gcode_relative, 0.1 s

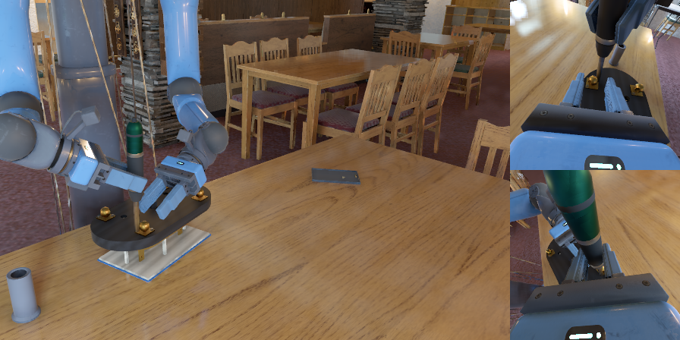R 524 -112 220, 8 86 -50, 99 -14 -8, 30. L 508 -72 142, 37 -83 -41, -91 -40 1, 40. Base. Camera 1291 -403 573, -74 55 -38, 58 81 3

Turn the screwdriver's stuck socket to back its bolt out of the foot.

T1 G91 G1 X-0.4 Y-0.3 Z1.1 A0.0 B0.0 C0.0 S0.0
T2 G91 G1 X1.2 Y-3.6 Z-1.5 A0.0 B0.0 C0.0 S43.0
